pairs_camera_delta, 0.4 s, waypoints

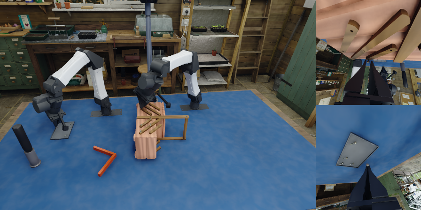R -549 109 1025, -49 58 65, -58 34 -74, 1. L -83 8 1018, -62 50 61, -36 51 -78, 13. Camera 744, 2 -83 -55

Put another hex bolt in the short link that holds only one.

R: position x=+57 y=+22 z=-66 rotation rx=-9.4 ry=-5.2 rz=-9.1 grip=-1 | L: position x=-2 y=-5 z=-6 rotation rx=-0.9 ry=-0.5 rz=+0.7 grip=+8
